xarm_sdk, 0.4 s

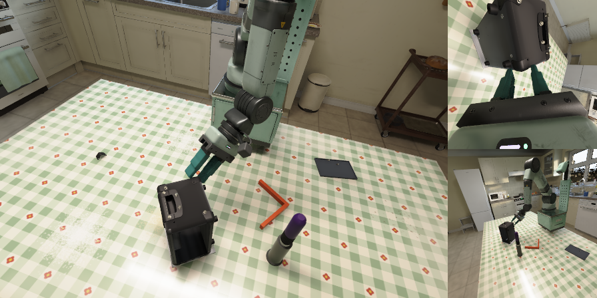R 426 -54 200, 59 -42 -69, 42 -57 71, 36. Camera 764 76 651, -70 -14 -70, -28 95 9
arm.set_servo_cartesian([426.0, -54.3, 199.9, 134.4, -8.9, 45.8])
arm.set_gripper_position(327)

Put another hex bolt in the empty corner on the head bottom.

arm.set_servo_cartesian([403.7, -14.2, 220.7, 136.7, -10.9, 43.1])
arm.set_gripper_position(291)
